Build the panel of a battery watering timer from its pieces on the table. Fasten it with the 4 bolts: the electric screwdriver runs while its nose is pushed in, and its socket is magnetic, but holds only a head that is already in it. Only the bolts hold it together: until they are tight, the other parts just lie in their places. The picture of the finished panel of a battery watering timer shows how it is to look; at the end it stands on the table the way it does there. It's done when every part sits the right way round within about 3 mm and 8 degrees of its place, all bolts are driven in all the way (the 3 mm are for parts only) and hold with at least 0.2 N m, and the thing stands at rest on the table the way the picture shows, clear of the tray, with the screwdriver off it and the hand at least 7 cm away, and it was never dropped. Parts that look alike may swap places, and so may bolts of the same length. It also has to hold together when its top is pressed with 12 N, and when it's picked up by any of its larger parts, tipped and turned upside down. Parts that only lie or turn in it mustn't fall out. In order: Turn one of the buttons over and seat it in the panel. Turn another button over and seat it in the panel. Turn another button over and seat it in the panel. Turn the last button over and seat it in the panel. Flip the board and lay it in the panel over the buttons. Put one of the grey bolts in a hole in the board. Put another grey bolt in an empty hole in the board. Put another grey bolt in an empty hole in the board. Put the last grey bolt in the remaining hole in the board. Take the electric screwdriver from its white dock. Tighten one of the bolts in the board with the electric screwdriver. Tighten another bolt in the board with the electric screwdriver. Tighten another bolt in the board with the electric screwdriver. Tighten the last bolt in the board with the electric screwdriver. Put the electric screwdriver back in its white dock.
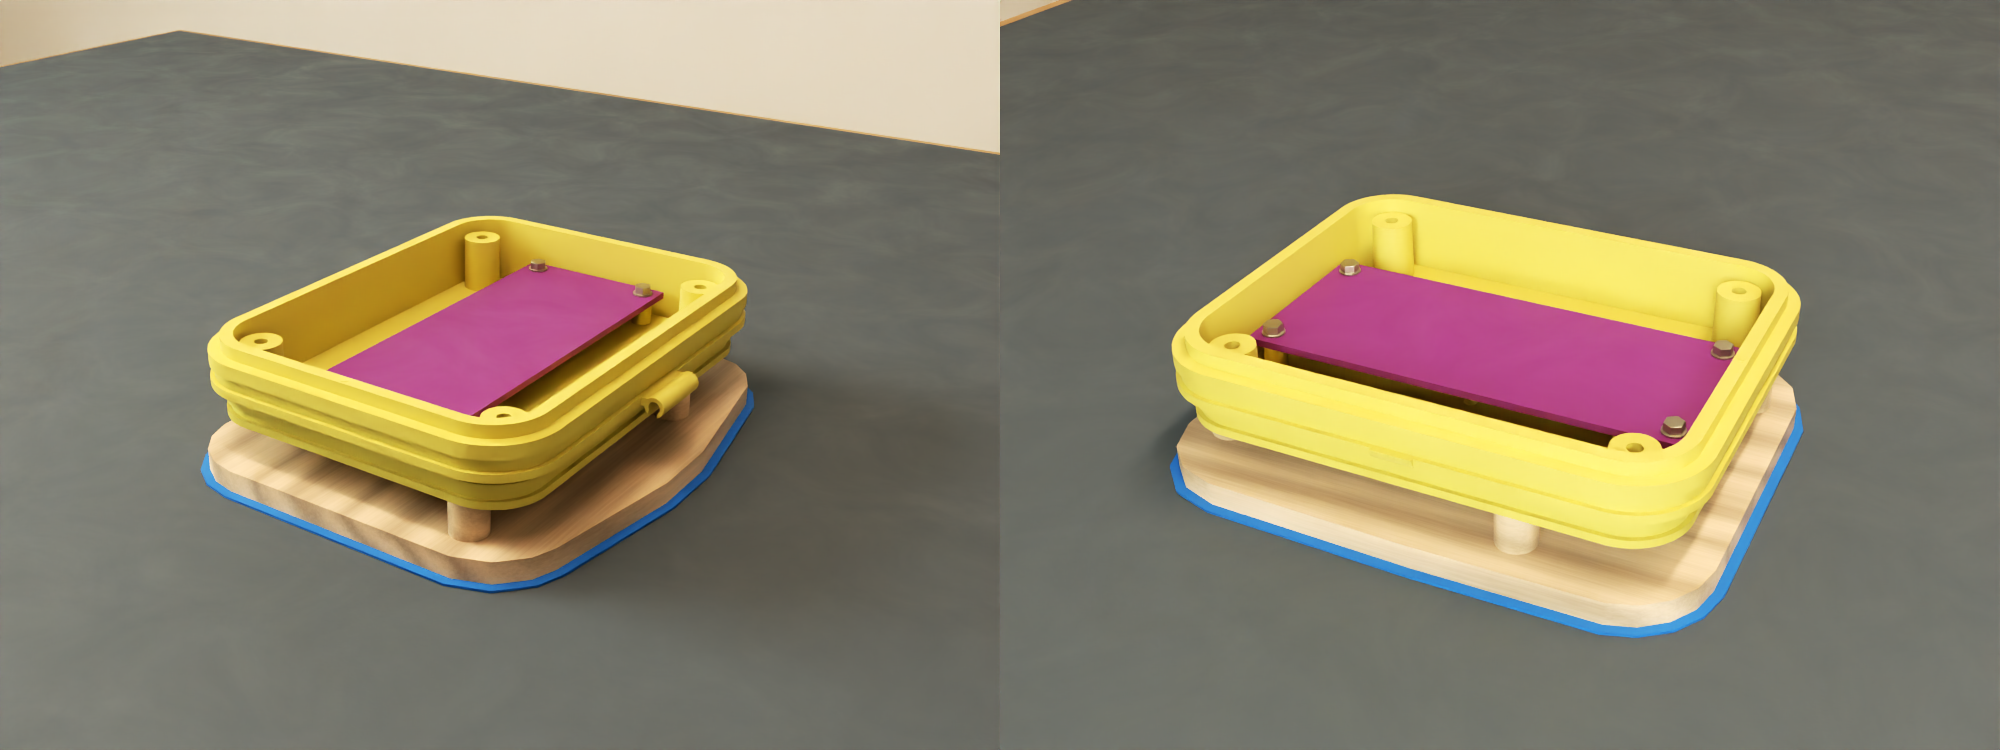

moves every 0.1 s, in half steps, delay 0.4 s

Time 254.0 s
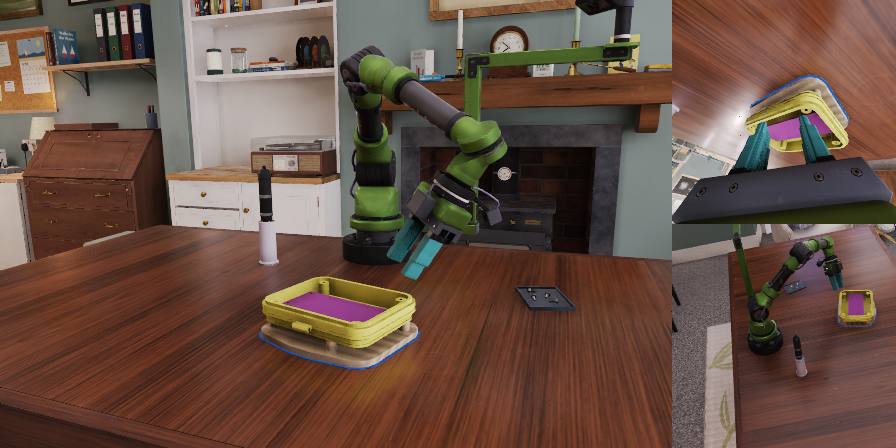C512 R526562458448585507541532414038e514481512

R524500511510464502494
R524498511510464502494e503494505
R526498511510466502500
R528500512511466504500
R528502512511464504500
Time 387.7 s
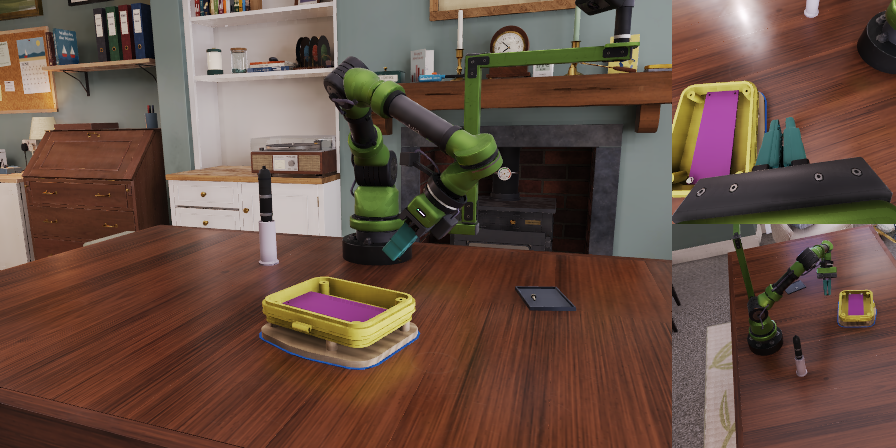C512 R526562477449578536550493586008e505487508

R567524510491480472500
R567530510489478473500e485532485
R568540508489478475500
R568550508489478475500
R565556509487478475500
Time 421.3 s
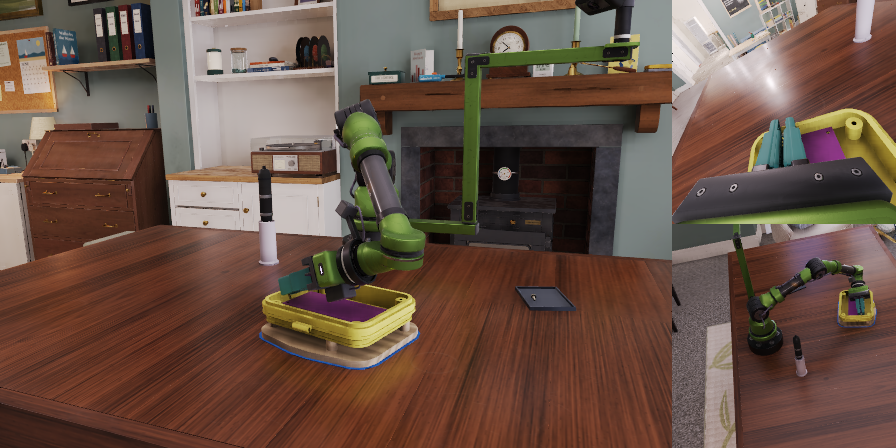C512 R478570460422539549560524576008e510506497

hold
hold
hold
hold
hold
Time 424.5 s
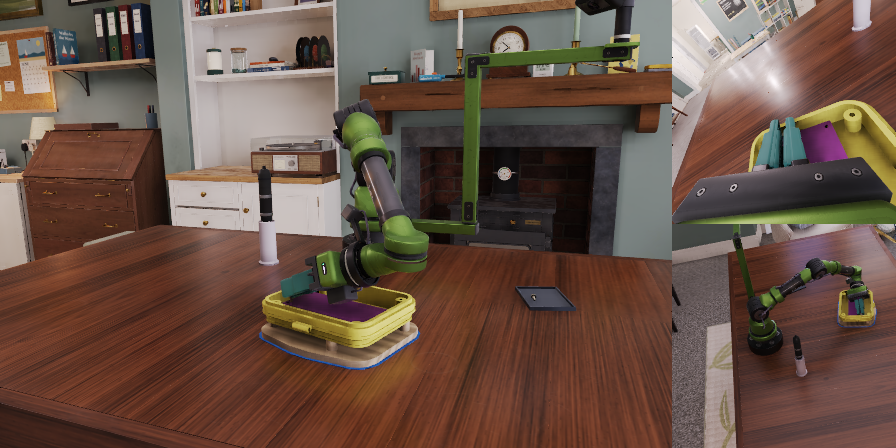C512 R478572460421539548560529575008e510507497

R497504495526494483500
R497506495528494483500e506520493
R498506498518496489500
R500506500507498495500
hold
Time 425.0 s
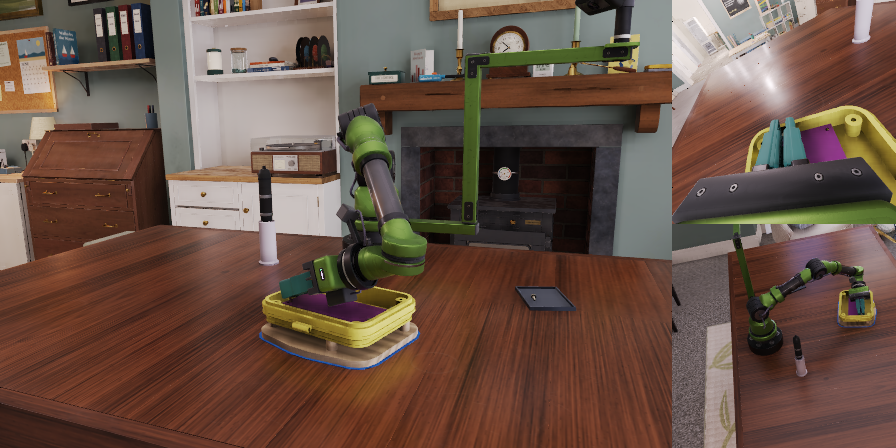C512 R478572460423538552560513579008e512509495

hold
R500506500500500498500
hold
R500500502
R500496502
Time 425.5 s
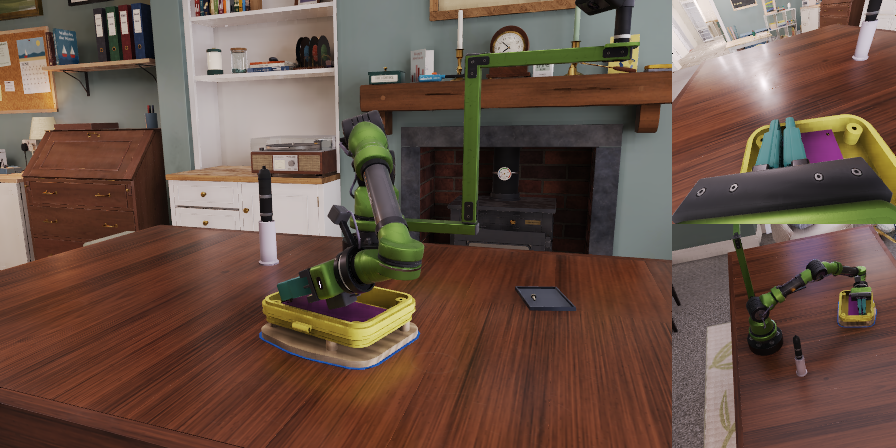C512 R477572459424537554558501581008e513511495

R500494502491502504500
R501496504482504511500
R501496504477504514500
R503496505474504515500
R503498505477504514500
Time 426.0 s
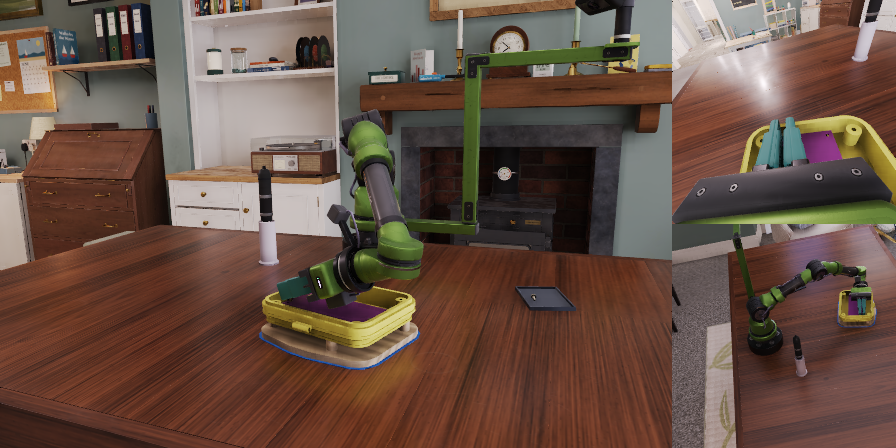C512 R477571459424537554558501581008e512510495

R502498502484504509500
R502498502491502506500
hold
hold
R500500500500500500500
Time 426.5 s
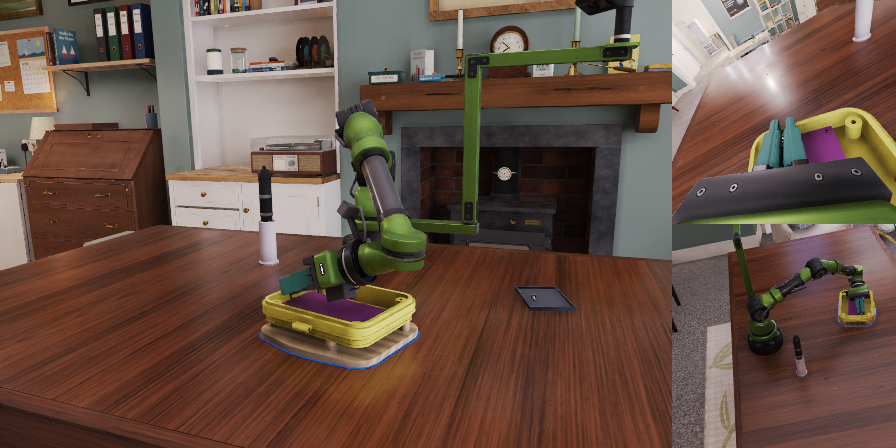C512 R478570461422539549560526576008e510506497

hold
hold
hold
hold
hold
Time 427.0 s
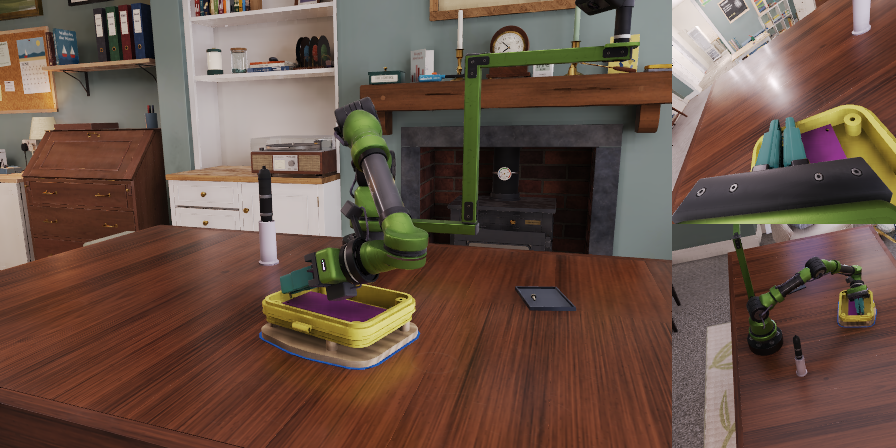C512 R478570461421538548560529575008e510506497

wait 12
R500502498
R499506496500502502500
R499506496
hold
R500502498502500500500
R500504498
R500504500
hold
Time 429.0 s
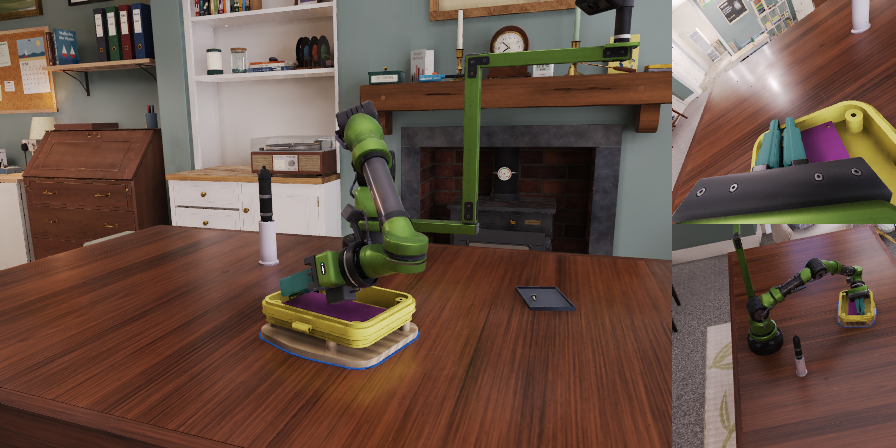C512 R478571460421538549560530574008e511507496

R500502502
hold
R500504502503500496500
R498504502509498494500
R498504500517496489500e496510497
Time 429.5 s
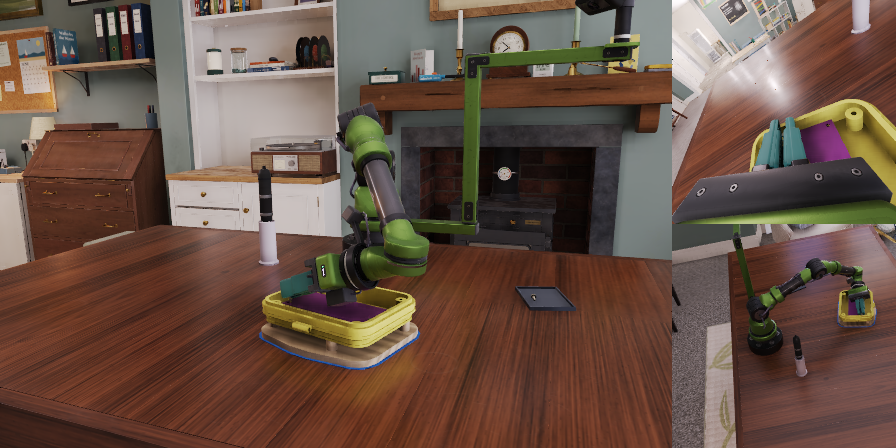C512 R478572460421537549560529575008e511508496

R498504498524496484500
R496504497526496483500
R496506497526494483500
R498506498519496488500
hold
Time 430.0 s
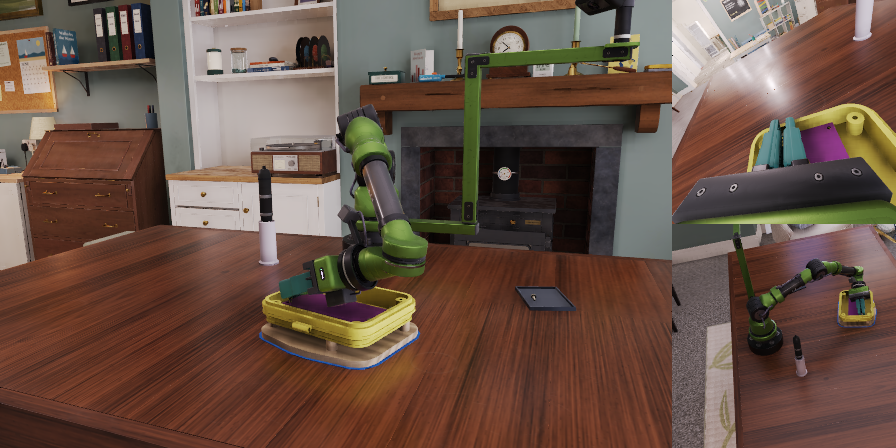C512 R477572459423537551560516578008e511509495

hold
R500506500500500498500
hold
hold
hold
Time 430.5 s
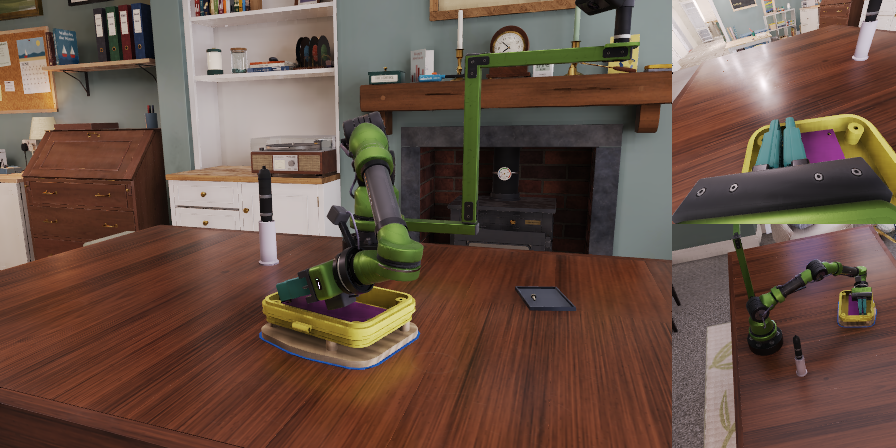C512 R477572459424537554559501581008e513512494

R500502502
R500498502
R501494504491502504500
R501494504483502511500
R501496504478504516500
R503496505474506517500
R504496503477504514500
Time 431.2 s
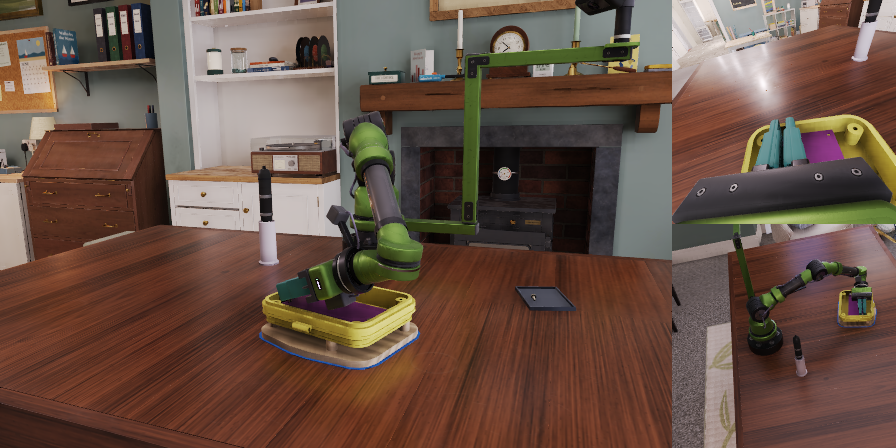C512 R477571459425537554559501581008e513510495

R504498503484504509500
R501500504493502507500
R500500502495500503500
R500500502498500502500
Re494504501
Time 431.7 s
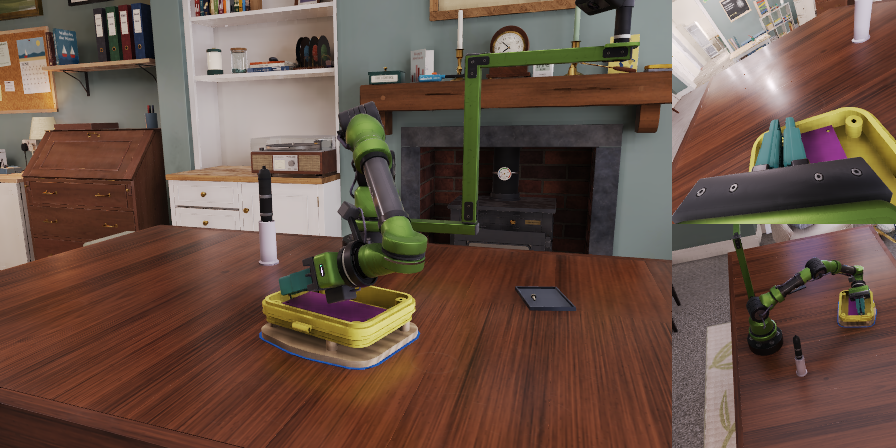C512 R478570460422537550560525576008e511507496

hold
hold
hold
hold
hold
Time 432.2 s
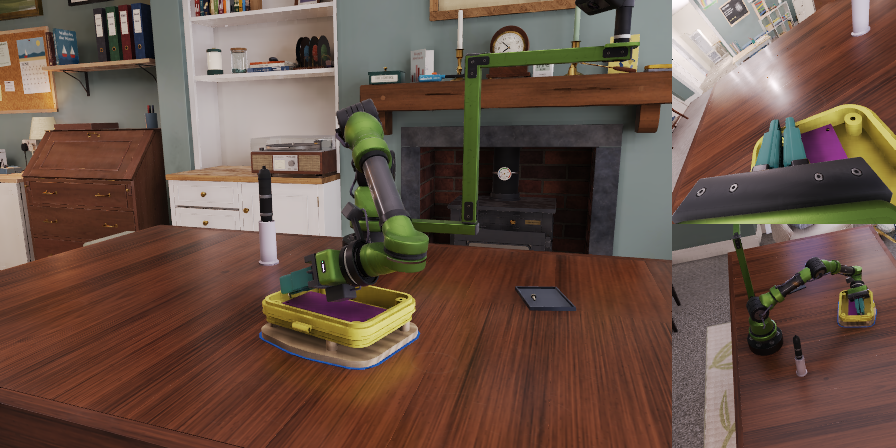C512 R478570461421537549560529575008e510507496

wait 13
R500502500
R500504500502502500500
R500506500
hold
R500502500500500502500
R500504498
hold
R500502500
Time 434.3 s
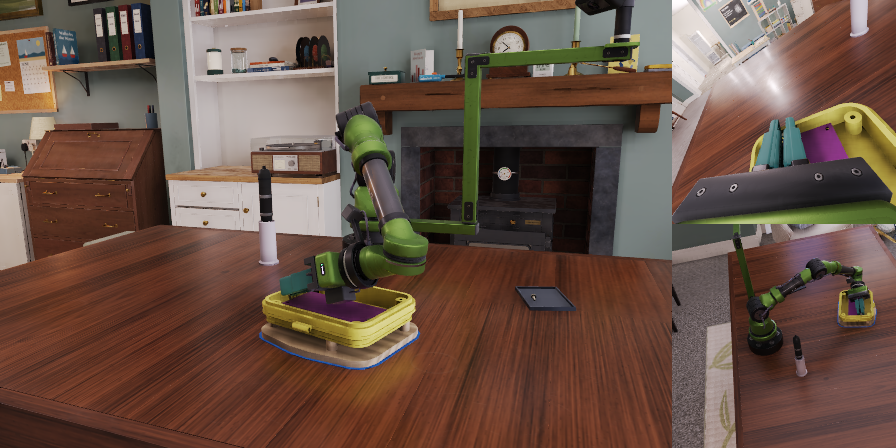C512 R478571461421536550561529574008e510508496

R500502502
hold
R500502502503500496500
R500502502507498493500
R498502502515498489500
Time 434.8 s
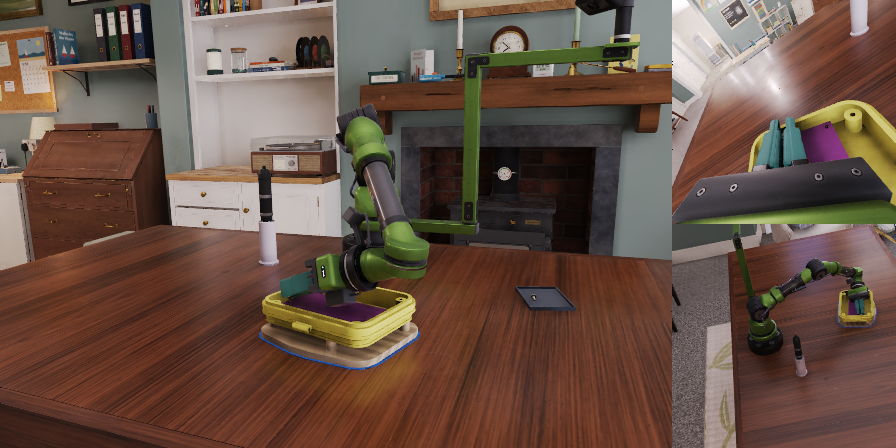C512 R478572460421536550560530574008e511508496

R496504497522496484500
R497504495524494482500
R497506495524494480500
R498506498519496486500
R498506498510498492500
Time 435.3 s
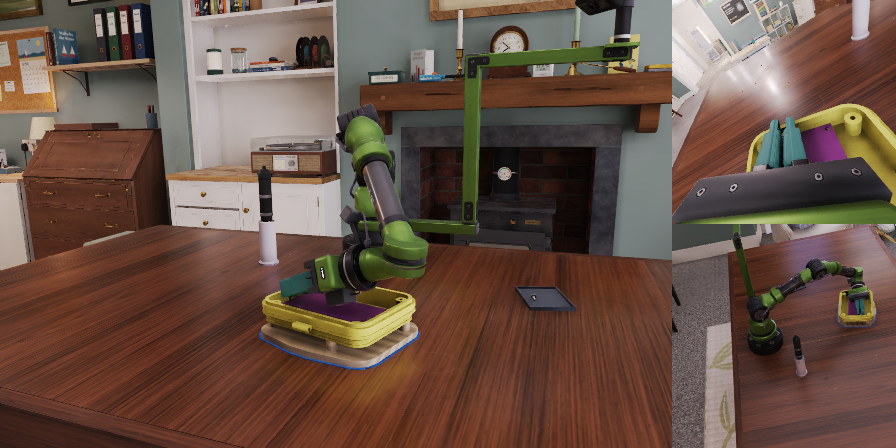C512 R478572460422536552561520577008e512509495

R500506500503498496500
hold
hold
hold
R500502502
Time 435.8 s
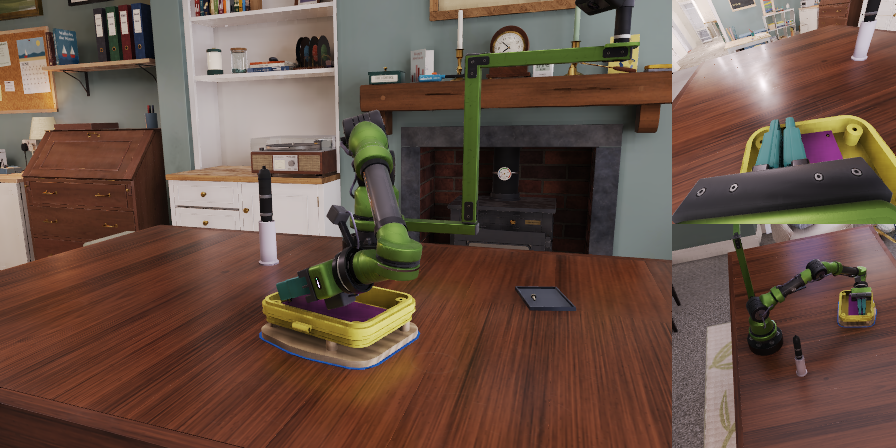C512 R477572459425537555559500581008e513511495

R500496502
R500494502493502505500
R500494502483504511500
R501496504478506516500
R504498503476506520500e491494502
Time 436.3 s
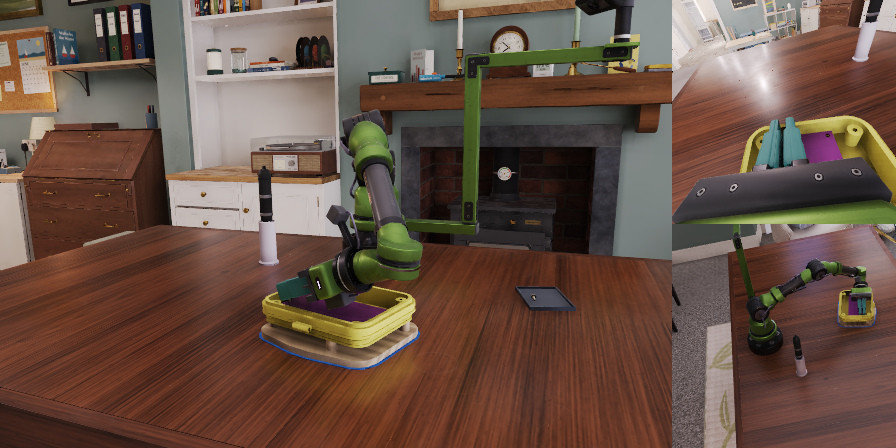C512 R477572460425537554558500581008e513510495

R504498503480506516500
R504498503485504511500
R502498500491502506500
R502500500495500503500
hold
